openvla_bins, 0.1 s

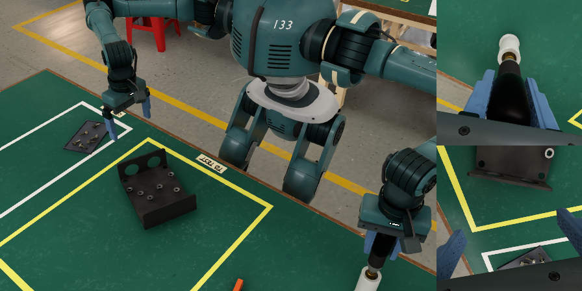R -235 -57 1151, 1 76 65, -62 52 -59, 110. L 308 196 811, 2 74 67, -95 -20 25, 36. Base. Camera 867, -1 -76 -65

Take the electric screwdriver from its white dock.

128 128 128 128 128 128 255 128 120 121 128 128 128 0 128 128 128
